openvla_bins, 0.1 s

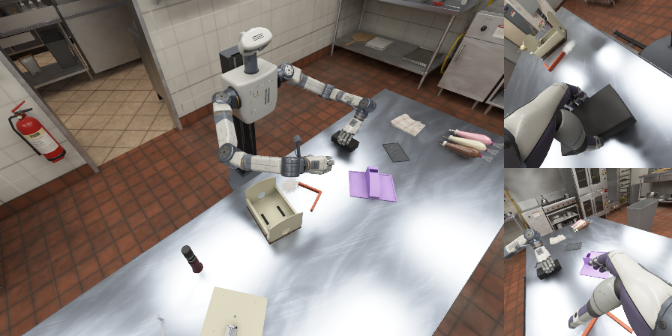R 283 -41 1070, 19 -14 97, 98 6 -18, 96, tips 15 -12 123, 21 105 124, 4 105 125, -13 106 122, -28 104 102. L 559 -176 1470, 6 66 75, 79 -49 37, 70, tips 15 -6 125, 21 -90 125, 5 -90 125, -12 -91 121, -27 -85 109. Base. Camera 1075, -7 -66 -75

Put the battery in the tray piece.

128 129 124 133 126 130 234 128 132 129 128 125 129 128 126 128 128 127 128 128 128 128 126 121 119 125 130 124 144 128 127 128 128 129 128 128 128 128 128 129 128 128 128 128 128 128 128
